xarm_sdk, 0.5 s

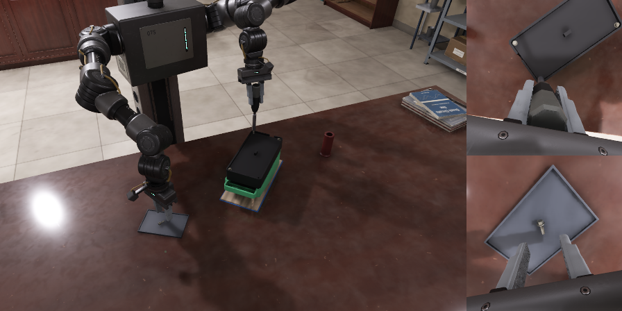R 655 -293 43, 0 1 -100, -96 -27 0, 42. L 534 150 264, 24 -7 -97, -23 -97 1, 29. Base. Camera 1420 -508 922, -65 41 -64, 54 84 0
right.set_servo_cartesian([655.2, -293.4, 42.7, -179.8, 0.3, -74.1])
right.set_gripper_position(321)
left.set_servo_cartesian([534.4, 150.1, 264.1, 179.5, -14.6, -13.1])
left.set_gripper_position(225)
base.move(0.0, 0.0, 0.0)

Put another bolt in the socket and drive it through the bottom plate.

right.set_servo_cartesian([655.3, -293.3, 42.9, -179.8, 0.3, -74.1])
left.set_servo_cartesian([533.1, 151.1, 262.4, 179.6, -14.2, -13.1])
left.set_gripper_position(0)
